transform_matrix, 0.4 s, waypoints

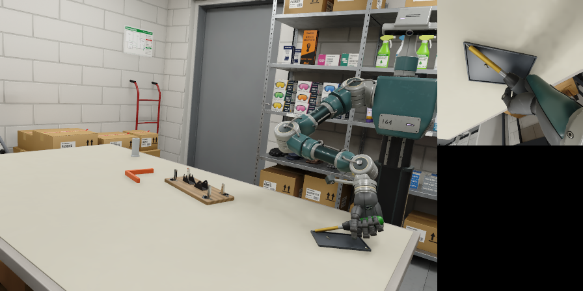R 540 43 52, 92 25 -29, -34 19 -92, 0, tips 35 65 102, 20 39 67, 5 38 67, -9 34 62, -22 32 59. Base. Camera 1482 225 420, -79 -58 -18, -60 79 9
matrix: 0.178 -0.338 0.924 0.540 -0.950 0.187 0.251 0.043 -0.257 -0.923 -0.288 0.052; gripper: 0.000; thumb: 0.035 0.065 0.102; index: 0.020 0.039 0.067; middle: 0.005 0.038 0.067; ring: -0.009 0.034 0.062; little: -0.022 0.032 0.059
base: 0.000 0.000 0.000

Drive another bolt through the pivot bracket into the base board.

matrix: 0.125 0.020 0.992 0.540 -0.950 0.291 0.113 0.035 -0.287 -0.956 0.056 0.074; thumb: 0.034 0.065 0.102; index: 0.021 0.047 0.057; middle: 0.005 0.045 0.060; ring: -0.011 0.041 0.054; little: -0.023 0.040 0.049
